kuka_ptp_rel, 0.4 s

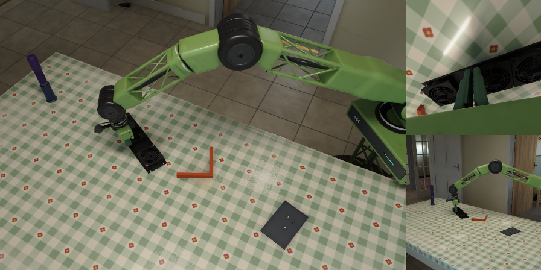R joints 14 64 60 -2 59 156, 1060 -255 23, -7 -2 -100, 19 -98 0, 5. Torso joints 605. Base. Camera 1029 597 1084, -19 -60 -78, -95 30 0

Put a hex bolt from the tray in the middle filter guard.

PTP_REL {A1 0.24, A2 0.28, A3 -0.69, A4 0.77, A5 0.93, A6 8.74}
GRIP(0.0)
